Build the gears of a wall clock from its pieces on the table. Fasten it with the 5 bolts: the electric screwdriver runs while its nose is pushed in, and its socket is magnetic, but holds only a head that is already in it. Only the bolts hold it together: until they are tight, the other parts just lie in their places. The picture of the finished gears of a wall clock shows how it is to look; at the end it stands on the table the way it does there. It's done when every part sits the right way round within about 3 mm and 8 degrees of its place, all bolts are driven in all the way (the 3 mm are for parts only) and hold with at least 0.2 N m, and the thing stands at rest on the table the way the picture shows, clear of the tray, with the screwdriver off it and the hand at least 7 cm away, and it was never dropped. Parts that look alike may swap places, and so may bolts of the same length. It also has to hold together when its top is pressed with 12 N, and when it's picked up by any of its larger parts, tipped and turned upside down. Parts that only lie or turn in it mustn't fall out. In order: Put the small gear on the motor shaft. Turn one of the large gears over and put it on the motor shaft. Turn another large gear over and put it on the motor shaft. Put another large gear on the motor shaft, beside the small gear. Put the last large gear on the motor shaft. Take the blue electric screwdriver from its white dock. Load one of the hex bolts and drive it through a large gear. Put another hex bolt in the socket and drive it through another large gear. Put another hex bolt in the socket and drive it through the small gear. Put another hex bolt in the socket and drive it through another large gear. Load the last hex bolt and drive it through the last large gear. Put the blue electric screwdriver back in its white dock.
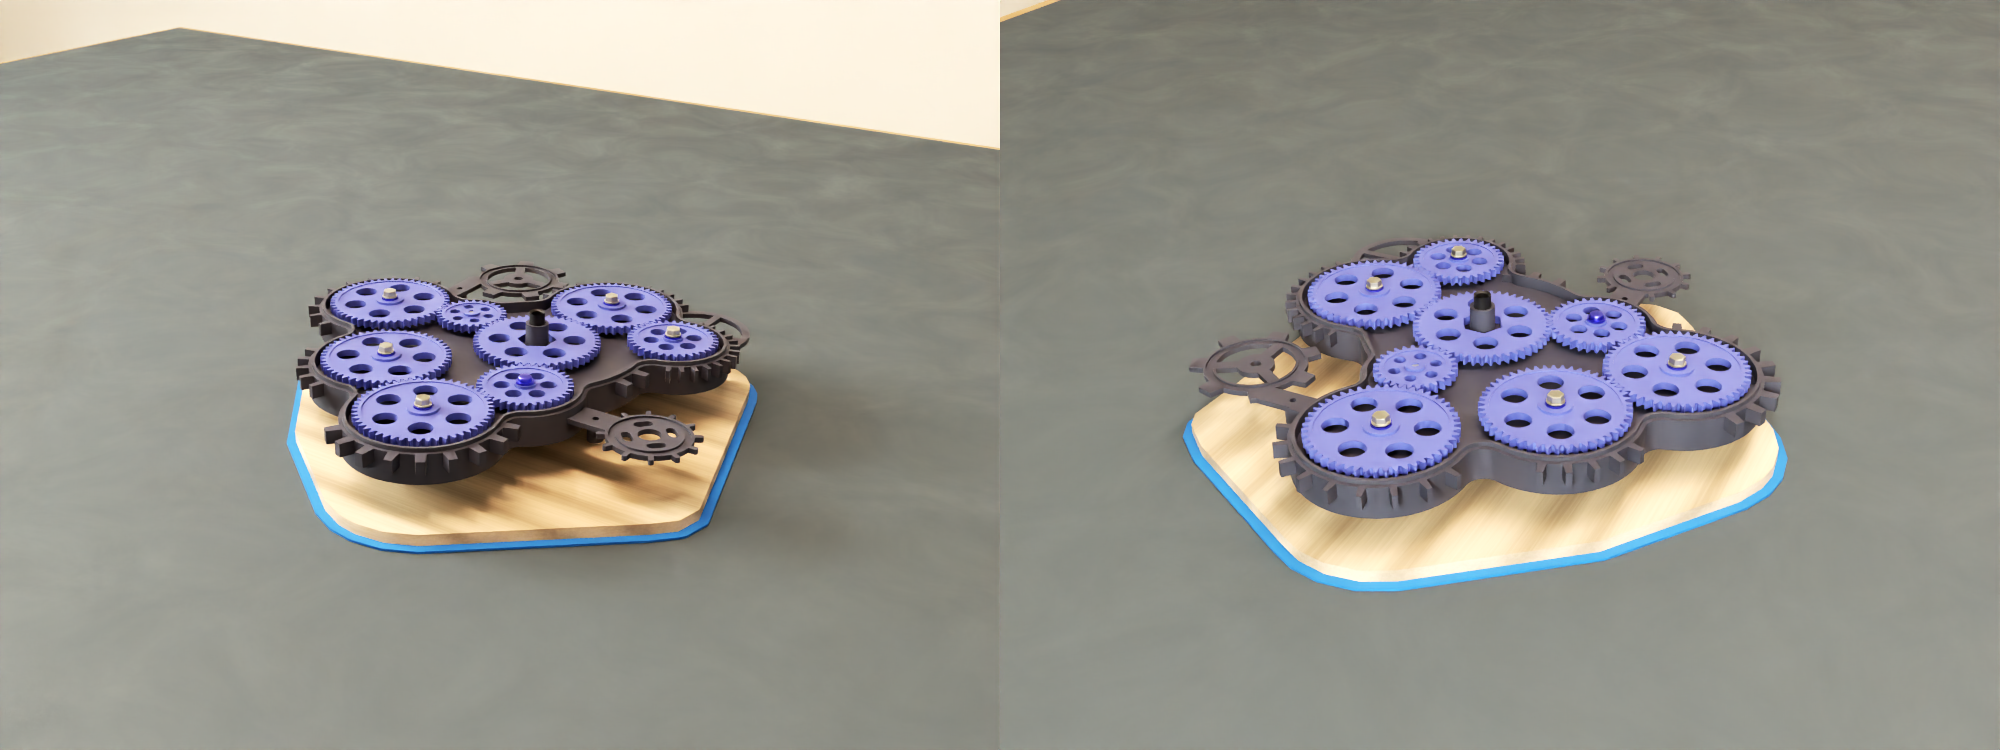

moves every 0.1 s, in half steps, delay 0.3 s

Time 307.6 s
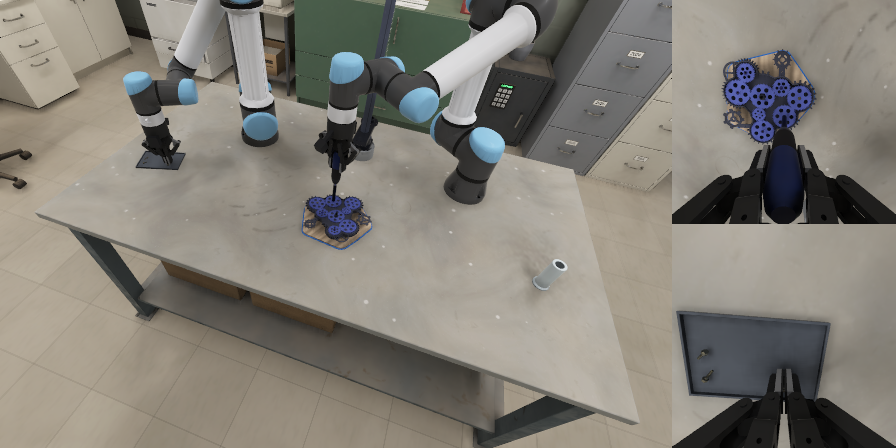C549 R354695490500600500600500509001 L506652443500600500421500562030

hold
hold
L500508500
hold
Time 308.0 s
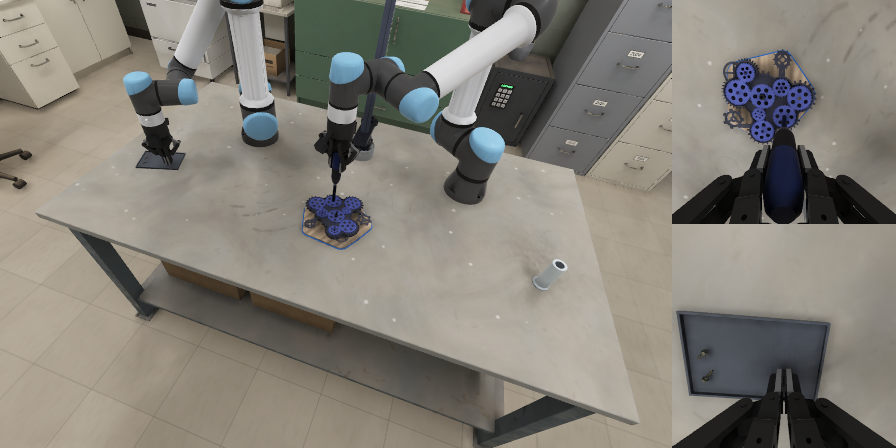C549 R354695490500600500600500509001 L506652443500600500421500562030

hold
L501506502
hold
L501506502500502500500
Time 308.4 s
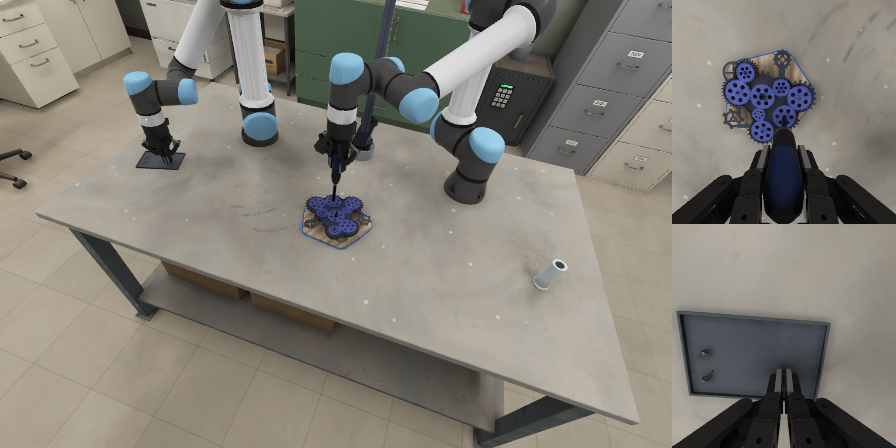C549 R354695490500600500600500509001 L506653443500600500421500561030

hold
L500508500
hold
hold
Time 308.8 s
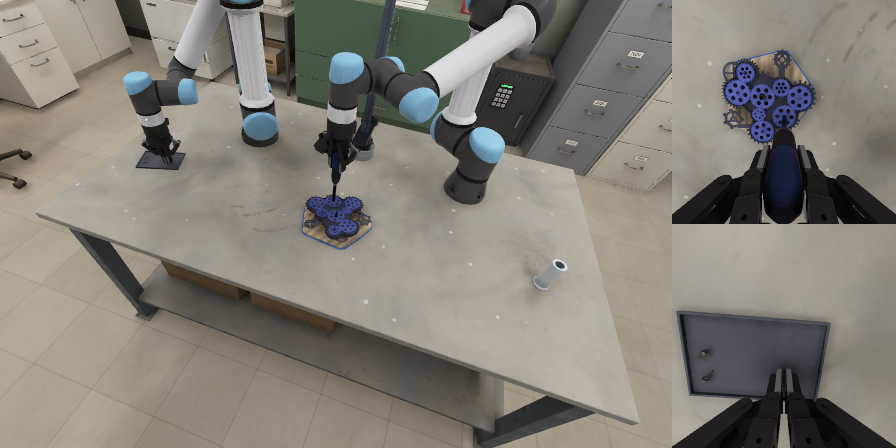C549 R354695490500600500600500509001 L506653443500600500422500562030

hold
hold
hold
hold
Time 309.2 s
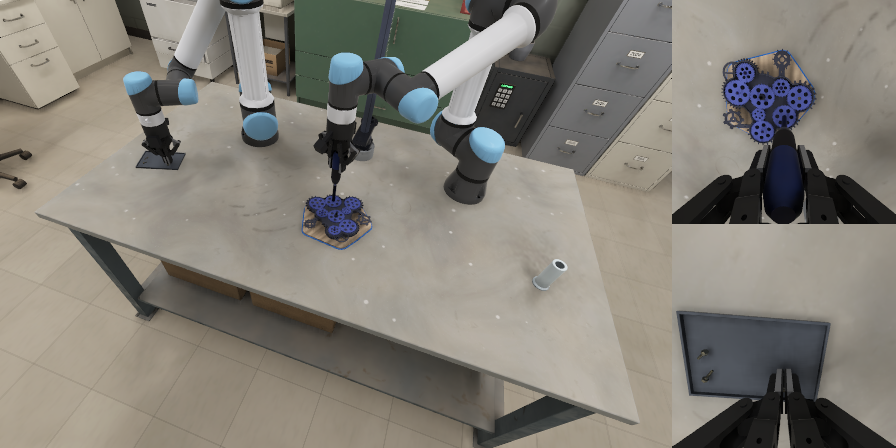C549 R354695490500600500600500509001 L505653443500600500422500562030

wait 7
R498494501
R500486500
R507474497499496498500
R518464490499488492500
R530452483498478486500
R544446476496470480500
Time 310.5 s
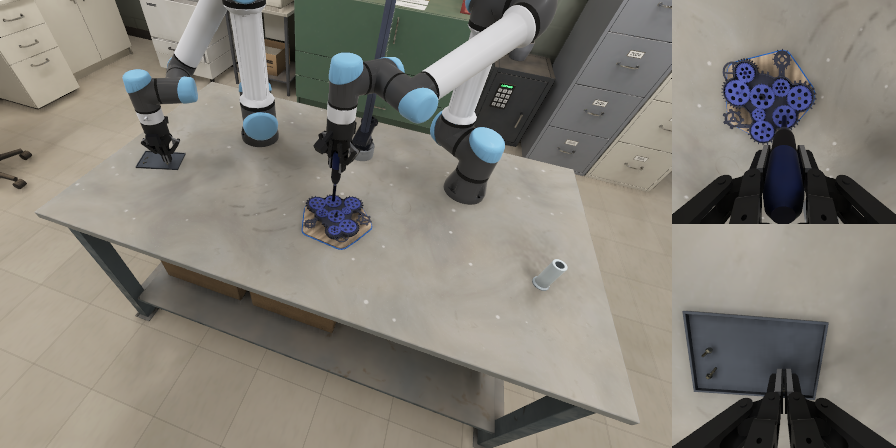C549 R355692489500600500599500511001 L505653443500600500422500562030

R560448467493460475500
R572458460491452469500
R578470453490446463500
R579482451490446461500
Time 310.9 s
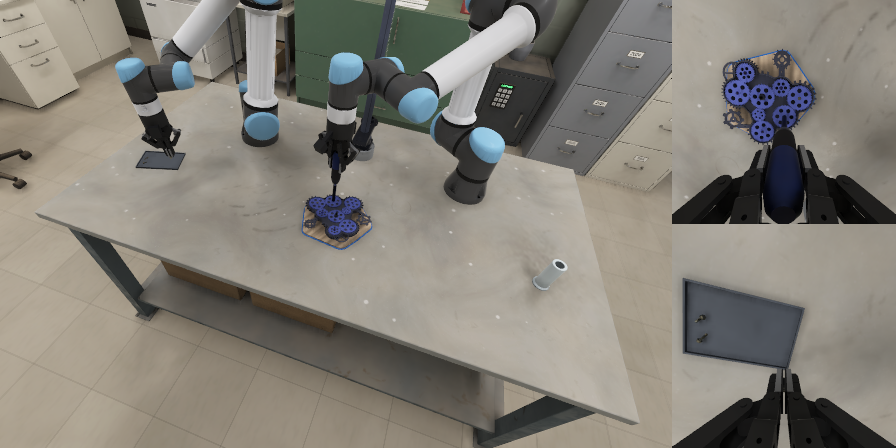C549 R362682485511599499595490528001 L505653443500600500422500562030

R582492447487446460500
R585498446486448458500
R589500448486450458500
R592498456484452457500
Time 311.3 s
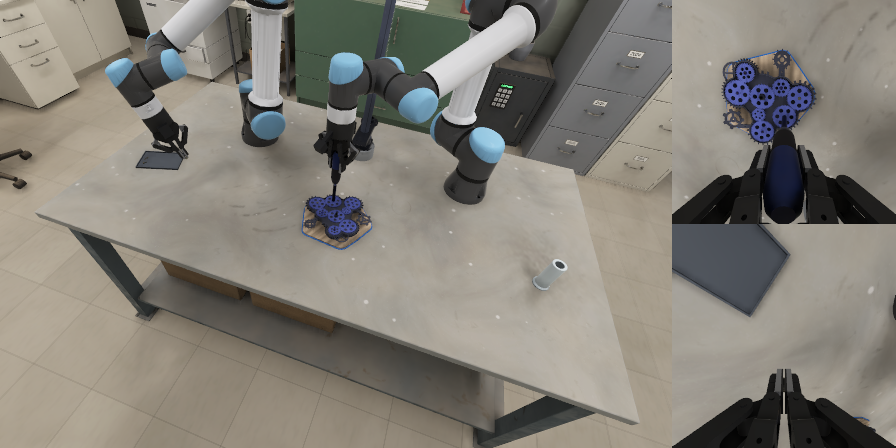C549 R382677474539592502567470568001 L505653443500600500422500562030

R594498461484456457500
R596500465484458457500
R595500468484460457500
R592498467485464456500
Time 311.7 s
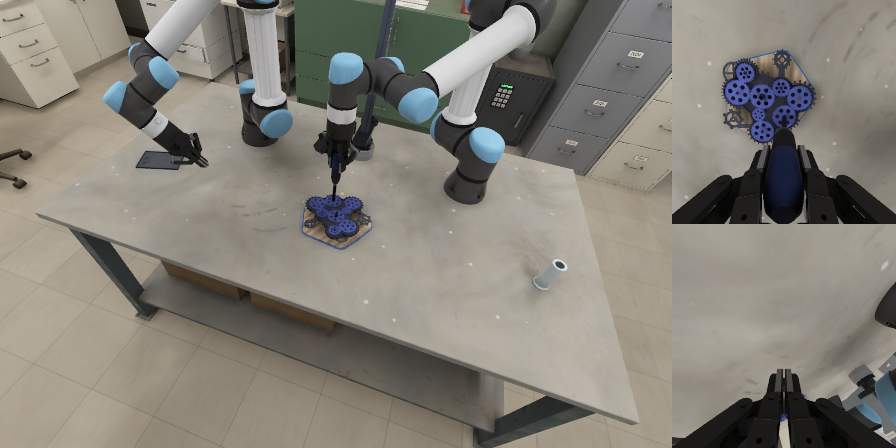C549 R399676465560579511532464587001 L505653443500600500422500562030

R591498463485466456500
R589498459485470456500
R590500457487472455500
R588502456488476457500
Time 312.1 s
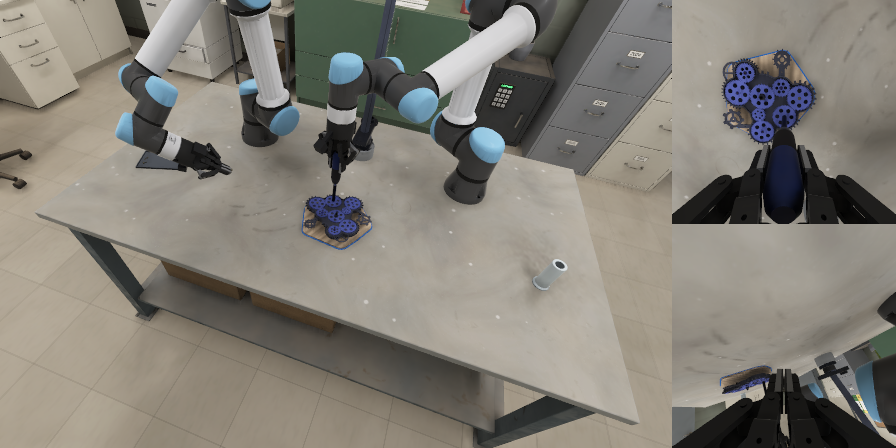C549 R422676456578557526490472595001 L505653443500600500422500562030

R587504458488480457500
R584504463491482460500
R579506472495486467500
R569508483495492474500
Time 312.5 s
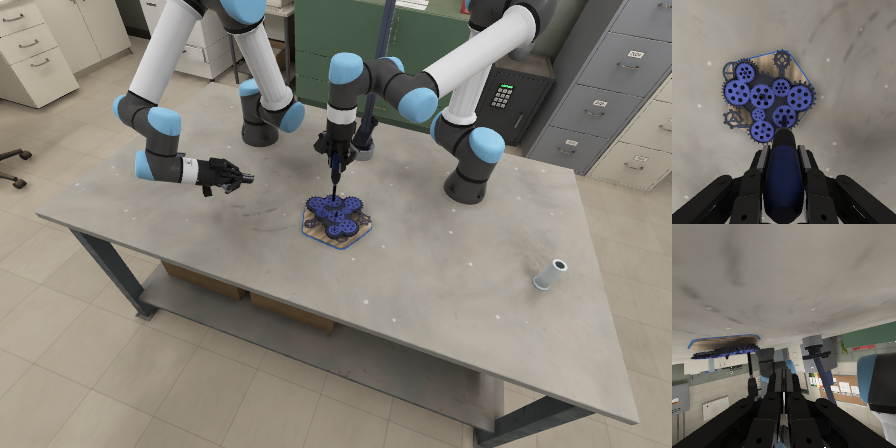C549 R439676448585537537466486593001 L505653443500600500422500562030

R553508497497496484500
R539506505499498492500
R525502507
R515502504
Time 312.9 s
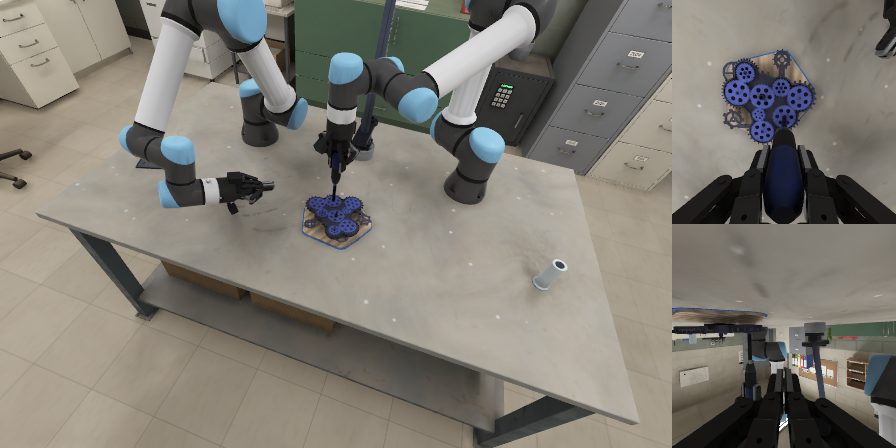C549 R455677443588520544455498589001 L505653443500600500422500562030

hold
hold
hold
hold
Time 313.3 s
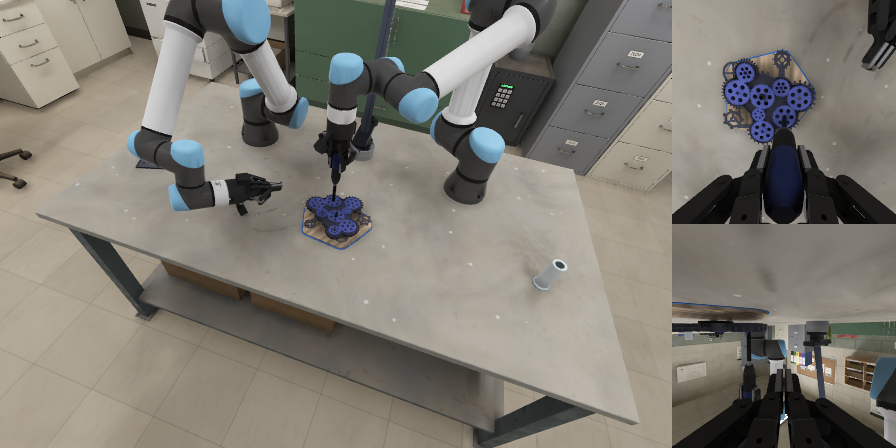C549 R460677444588518545455500589001 L505653443500600500422500562030

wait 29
L501504502
L501500502
L501498502
L502496499
hold
hold
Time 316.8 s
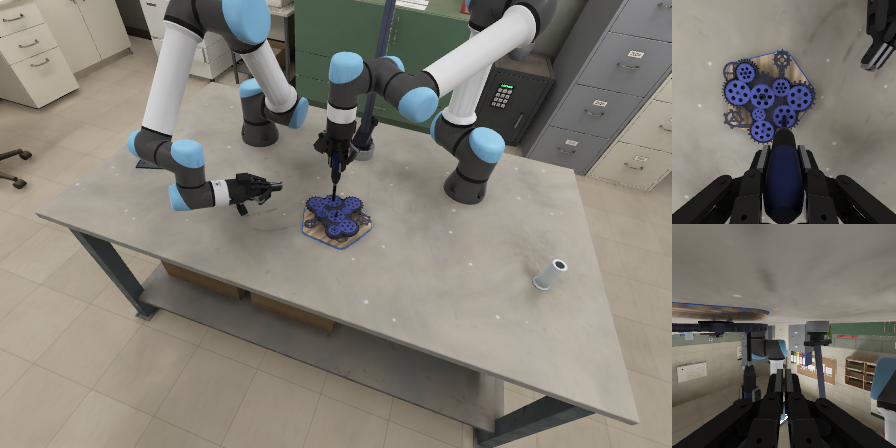C549 R460677444588518544455500589001 L505652443500600500422500562030

hold
hold
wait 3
L501502502
L501506502
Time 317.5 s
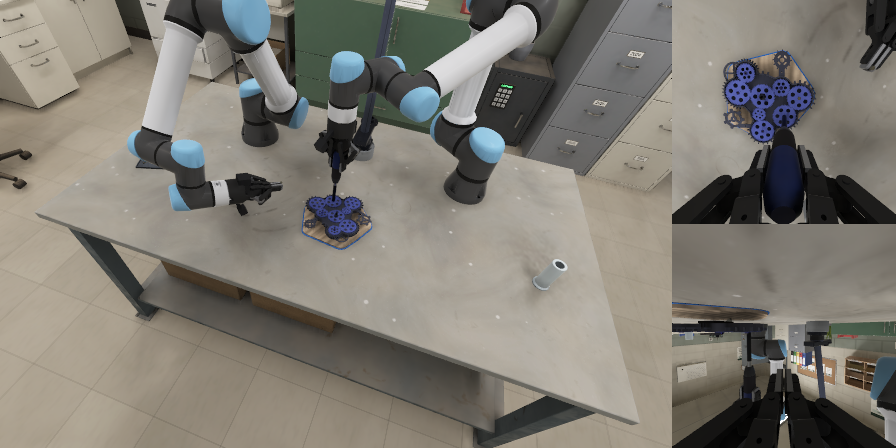C549 R460677444588518544455500589001 L506652443500600500422500562030

L500510500
L500510500
hold
hold
hold
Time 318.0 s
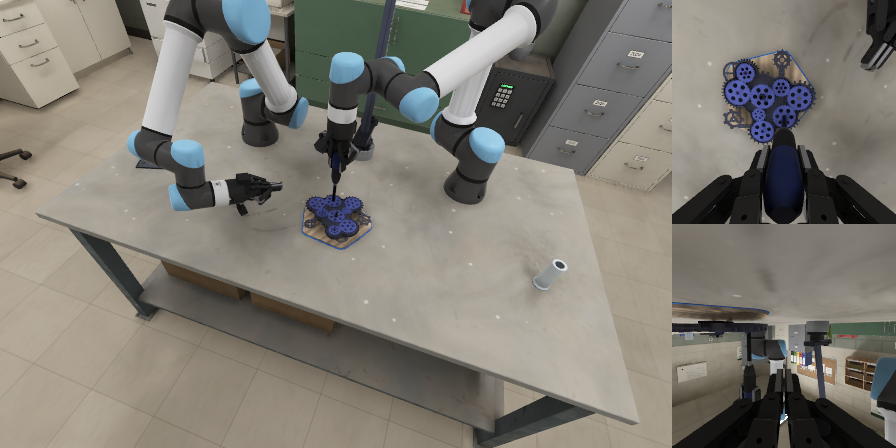C549 R460677444588518544455500589001 L506652443500600500422500562030

hold
L500508500
hold
hold
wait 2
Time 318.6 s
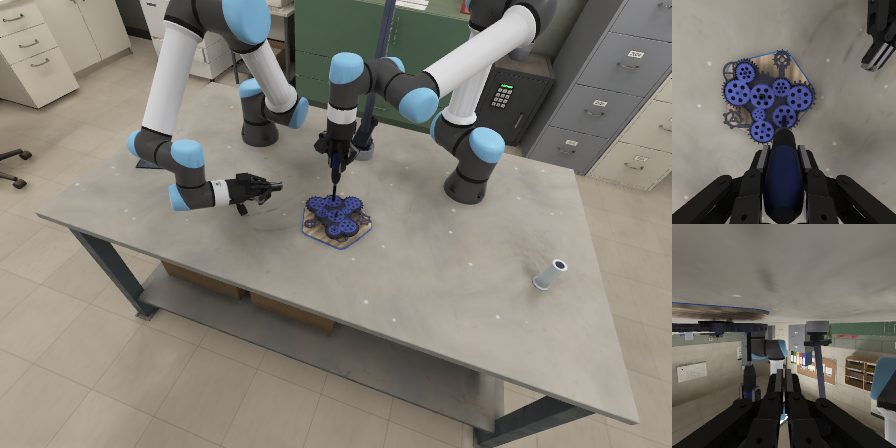C549 R460677444588518544455500589001 L506653443500600500422500562030

hold
hold
hold
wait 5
L501504502
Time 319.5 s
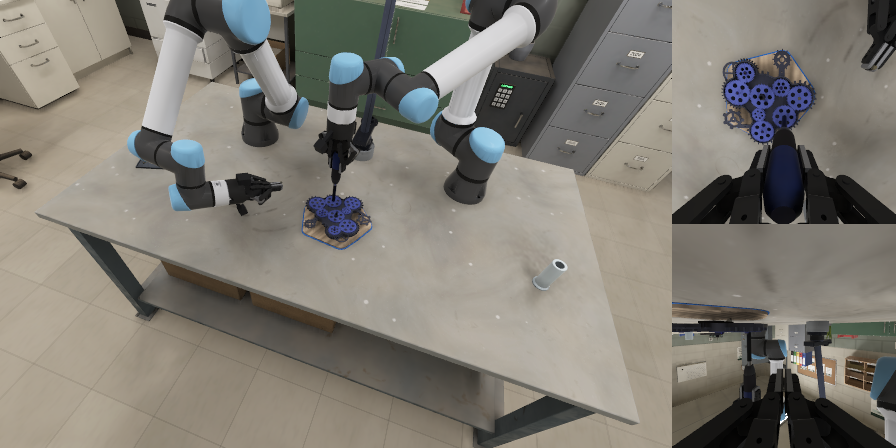C549 R460677444588518544455500589001 L506653443500600500422500562030

L501500502
L500494500
L498486501
L491472500500504500500
L480460498501508502500
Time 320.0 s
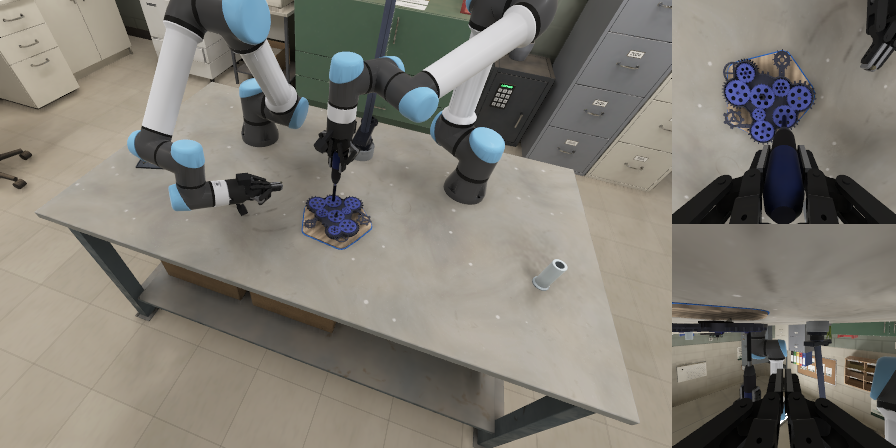C549 R460677444588518544455500589001 L506652443500600500422500562030

L463458496500514500500
L446460495500520500500
L430466495500526500500
L421472495500530500500
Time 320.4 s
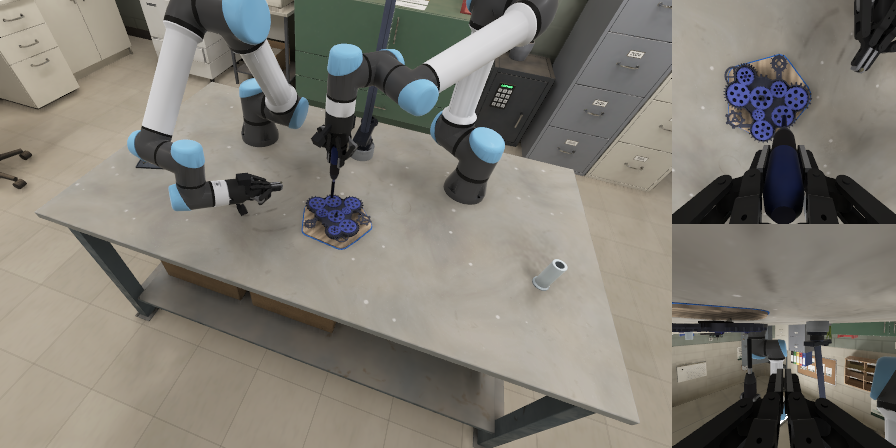C549 R460677444588518544455500589001 L503647443500600500423500564030

L418474492500532500500
L418476492501532502500
L420476497501530502500
L430478500501526502500
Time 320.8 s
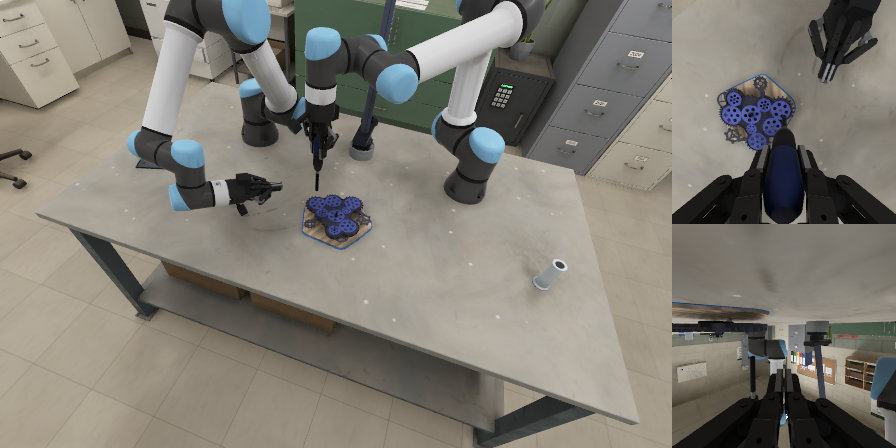C549 R460677444588518544455500589001 L487639442500600500439500580030

L445486504500520500500
L459494507500514500500
L475498507499508503500
L488500507
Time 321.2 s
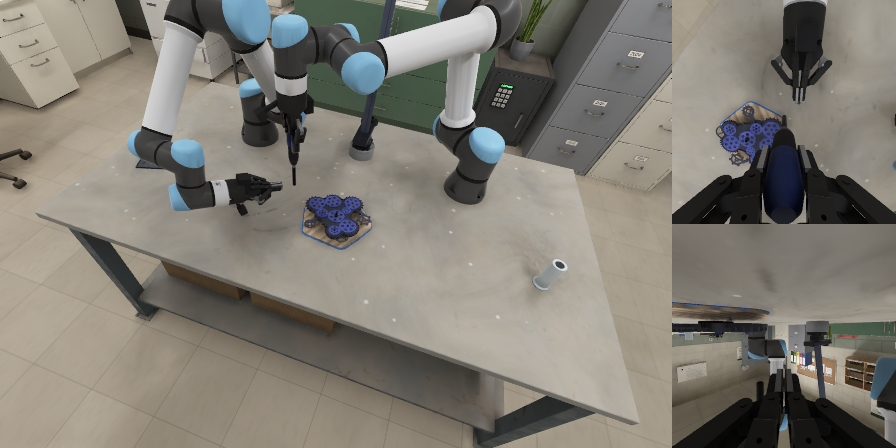C549 R460677444588518544455500589001 L472634441500600500456500590030

hold
hold
hold
hold
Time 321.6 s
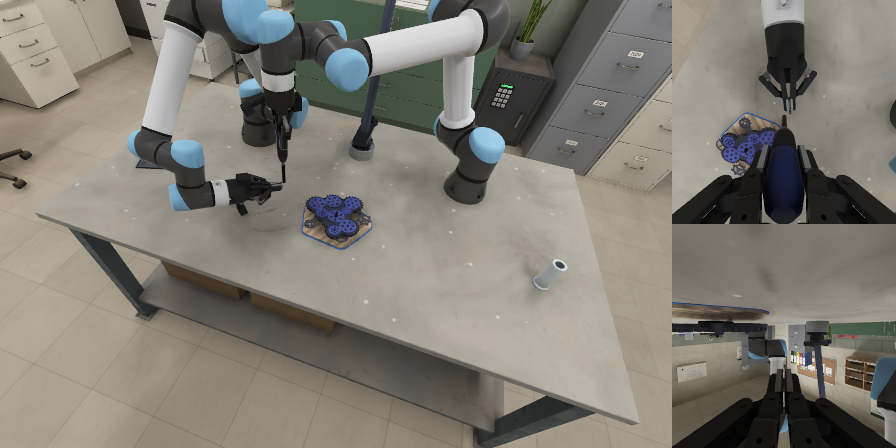C549 R460677444588518544455500589001 L466634443500600500463500593030

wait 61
L498500501
L497502503
L494504507
L491506508
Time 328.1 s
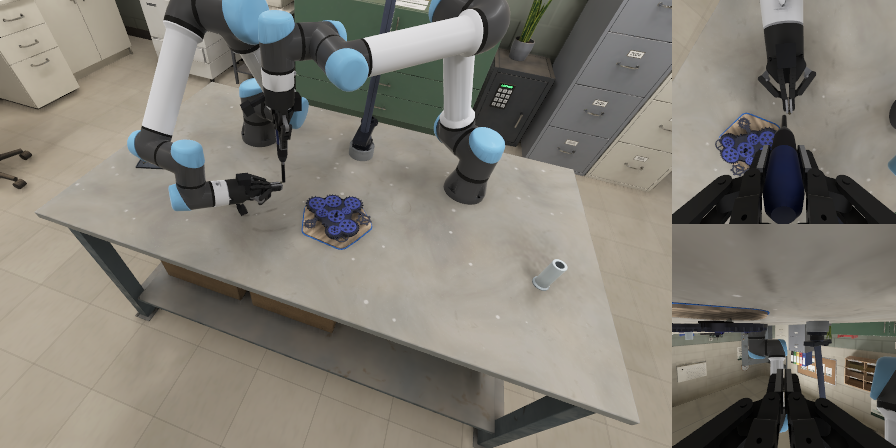C549 R460677444588518544455500589001 L466634443499600500463500593030

L491506508
L492506506
R500498500 L494506502
hold
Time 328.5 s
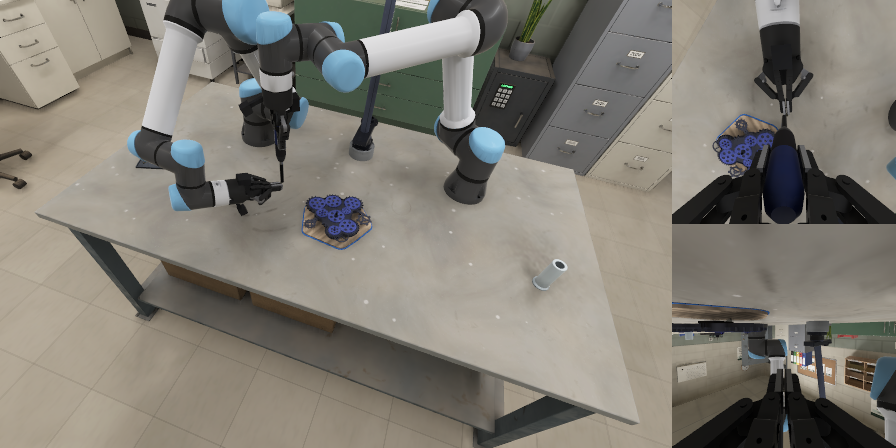C549 R460677444588518544455500589001 L464635444499600500463500593030

L503500501
L503502503
hold
L501502502
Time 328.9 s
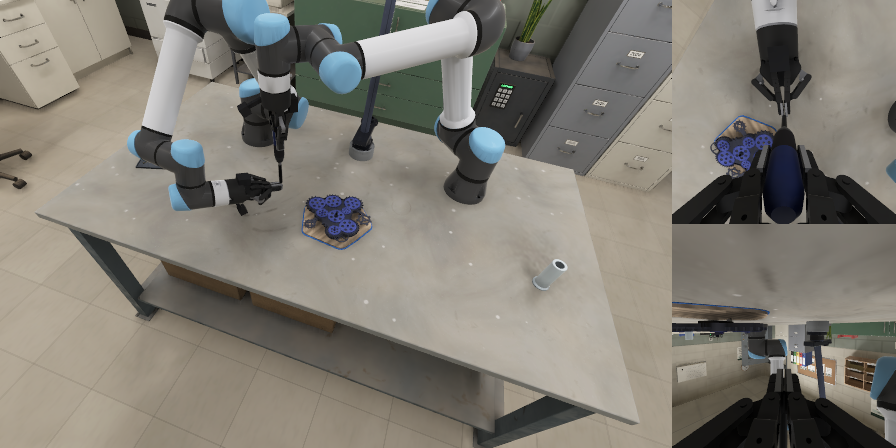C549 R460677444588518544455500589001 L463636445499600500463500593030

L498502501502506499500
L498502501502512499500
L497502499500516500500
L499502498500522500500
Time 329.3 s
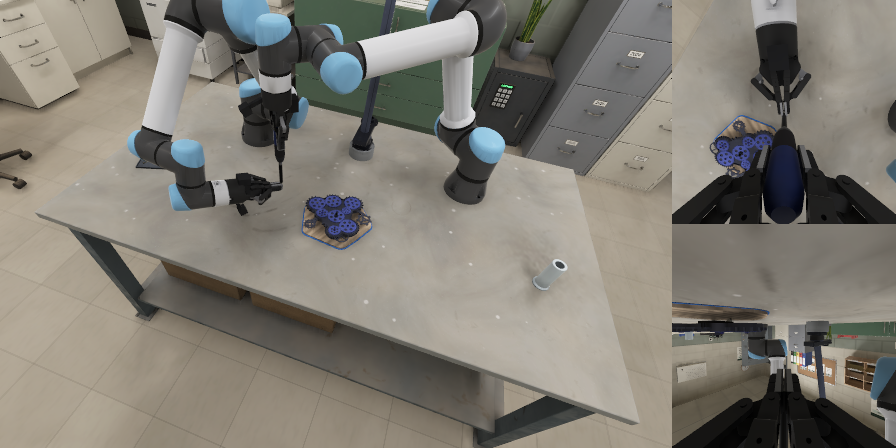C549 R460677444588518544455500589001 L463636445499600500463500593030

L499502498500526500500
L502502499500528500500
L500502500500530500500
L500502500500532500500
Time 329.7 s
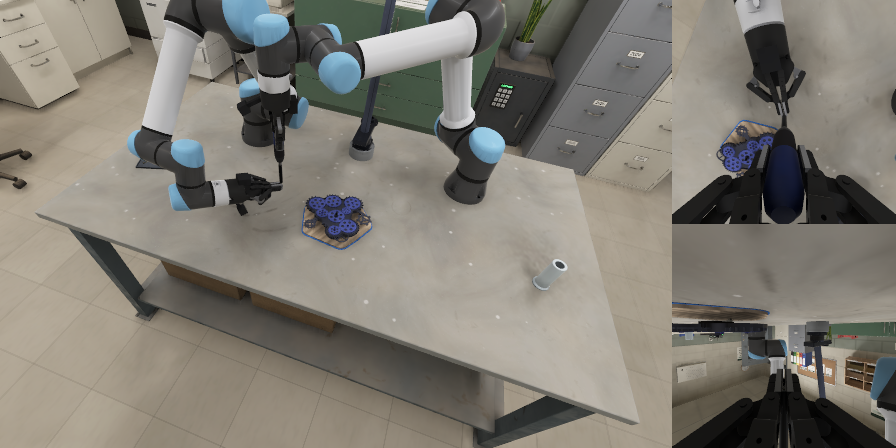C549 R460677444588519544455500589002 L463637445500600500477500597030

L500502500500530500500
L500502500500528500500
L500502500500518500500
L500502500
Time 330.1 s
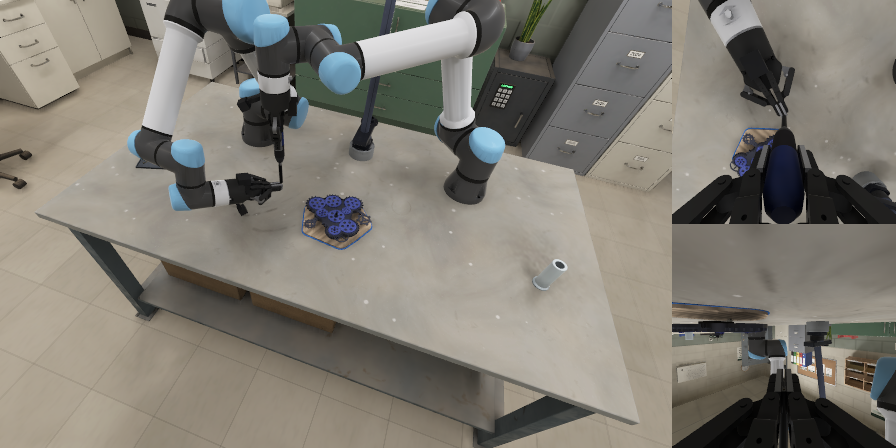C549 R460677444588519544455500589002 L463637445500600500503500600030

hold
hold
hold
hold
hold
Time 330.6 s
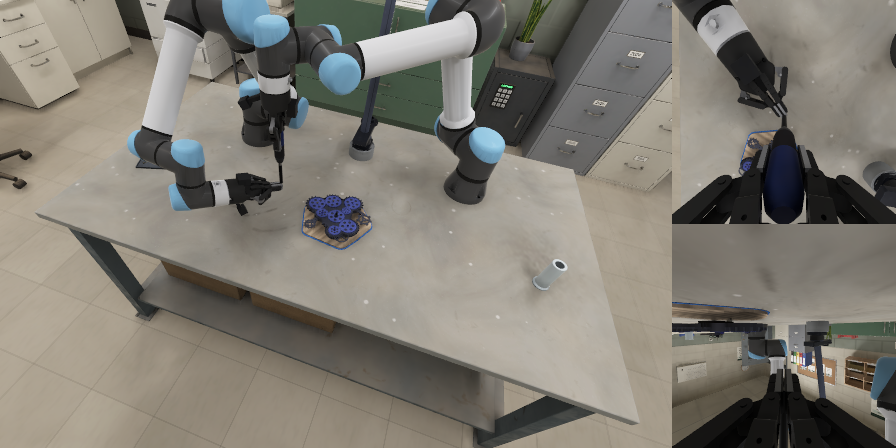C549 R460677444588518544455500589001 L463637445500600500511500599030

hold
hold
hold
R500500500499500498508
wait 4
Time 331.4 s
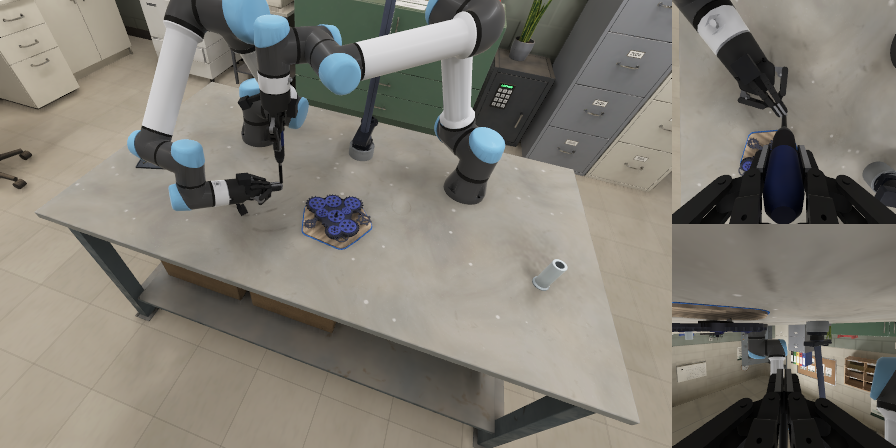C549 R460677444588518544455500589001 L463637445500600500510500599030

L500496500
L500492500
L500492500
hold
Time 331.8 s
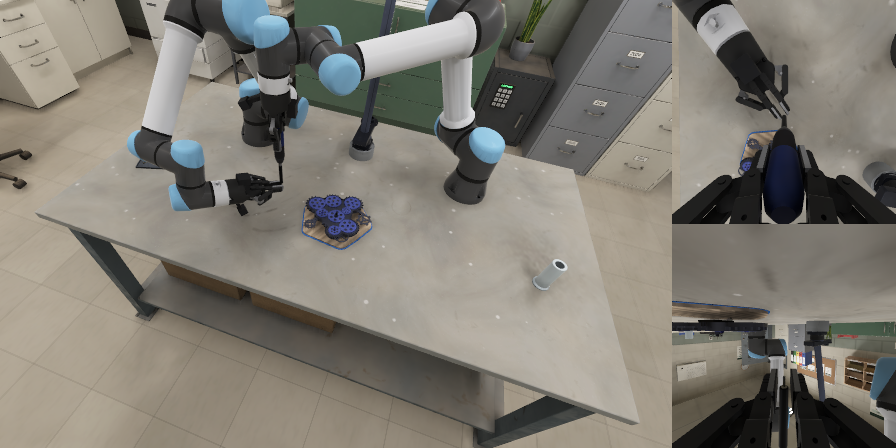C549 R460677444588518544455500589014 L463637445500600501510499599030

hold
hold
hold
hold
